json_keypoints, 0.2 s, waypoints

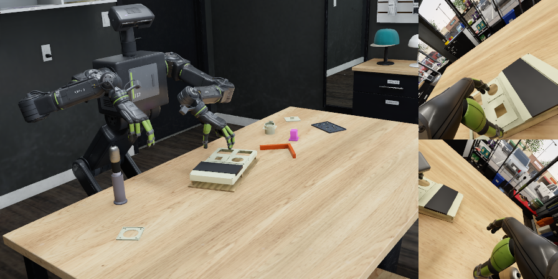R 433 -342 203, 0 0 -100, 100 0 0, 87, tips 15 -4 125, 24 98 126, 6 97 125, -10 41 66, -21 39 59. L 516 -25 99, 5 3 -100, -93 -36 -6, 86, tips 15 4 125, 24 -97 126, 6 -97 125, -10 -40 66, -22 -39 59. Base. Camera 1663 -1383 731, -62 71 -32, 76 64 -6
{"right": {"points": [432.9, -341.4, 323.3, 379.4, -341.4, 203.3, 486.1, -341.6, 203.2], "thumb": [14.6, -4.2, 124.7], "index": [23.8, 97.6, 125.7], "middle": [6.4, 97.4, 125.3], "ring": [-10.1, 40.5, 66.2], "little": [-21.5, 39.1, 59.3]}, "left": {"points": [509.3, -28.7, 219.0, 466.4, -44.3, 95.9, 565.1, -6.1, 102.4], "thumb": [15.3, 4.0, 124.7], "index": [23.5, -97.1, 125.5], "middle": [6.3, -97.0, 125.4], "ring": [-9.6, -40.4, 65.7], "little": [-21.6, -39.4, 59.1]}, "base": [0.0, 0.0, 0.000]}

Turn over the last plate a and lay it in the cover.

{"right": {"points": [433.0, -341.3, 323.3, 379.8, -341.3, 203.4, 486.0, -341.6, 203.3], "thumb": [14.7, -4.1, 124.7], "index": [23.7, 97.6, 125.7], "middle": [6.3, 96.8, 125.4], "ring": [-10.2, 40.8, 65.4], "little": [-20.8, 39.1, 59.3]}, "left": {"points": [508.9, -28.4, 227.1, 466.2, -43.9, 104.1, 564.5, -5.7, 110.6], "index": [23.5, -97.1, 125.6], "middle": [6.3, -97.2, 125.4], "ring": [-9.6, -40.3, 65.3], "little": [-21.4, -39.5, 58.9]}, "base": [0.0, -0.1, 0.000]}
